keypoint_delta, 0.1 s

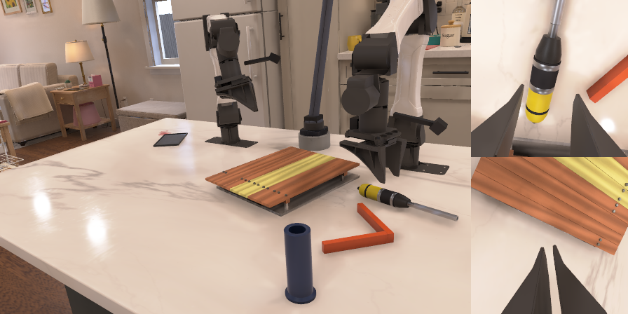R 31 236 1102, 12 90 -42, -21 -39 -90, 8. L 293 339 786, -2 100 -1, -79 -2 -61, 48. Camera 411, -3 32 95, 100 10 0

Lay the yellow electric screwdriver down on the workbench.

R500500500 L501493500500500501500500501
